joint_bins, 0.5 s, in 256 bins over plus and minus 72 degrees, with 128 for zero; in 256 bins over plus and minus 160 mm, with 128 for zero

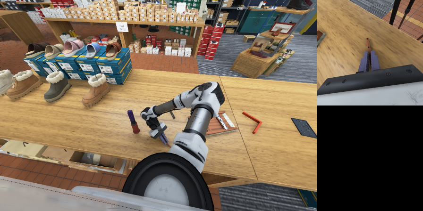R joints 27 95 -130 115 -79 91 27, 514 9 17, -41 -58 -70, -82 57 0, 8. Torso joints 670. Base. Head 9 50. Camera 246 12 697, 64 10 -77, 16 -99 0

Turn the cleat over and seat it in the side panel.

132 132 131 130 128 127 125 1 128 128 128 128 128 128
